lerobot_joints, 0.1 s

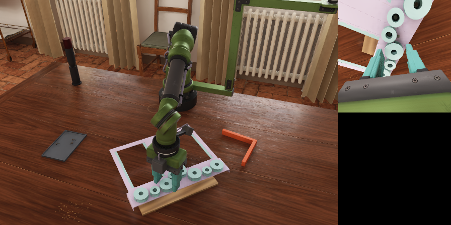R joints -25 49 -16 64 -10 81 -4, 527 152 852, 0 -1 -100, 17 99 -1, 49. Camera 1028 359 1478, -76 -30 -58, -35 93 -1
{"j1.pos": -24.8, "j2.pos": 49.3, "j3.pos": -16.1, "j4.pos": 63.6, "j5.pos": -10.4, "j6.pos": 81.2, "j7.pos": -4.0, "grip.pos": 52}

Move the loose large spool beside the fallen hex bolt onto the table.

{"j1.pos": -24.7, "j2.pos": 49.7, "j3.pos": -16.0, "j4.pos": 64.4, "j5.pos": -9.8, "j6.pos": 79.7, "j7.pos": -3.6, "grip.pos": 52}
